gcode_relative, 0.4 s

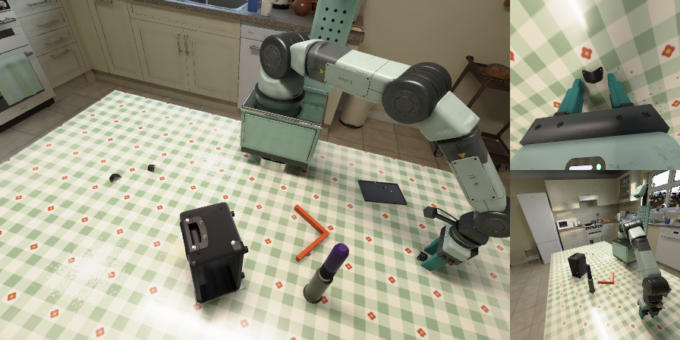R 283 515 13, -2 -7 -100, -95 32 0, 46. Camera 764 76 651, -70 -14 -70, -28 95 9

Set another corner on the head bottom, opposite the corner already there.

G91 G1 X0.0 Y0.0 Z0.0 A0.0 B0.0 C0.0 S38.0
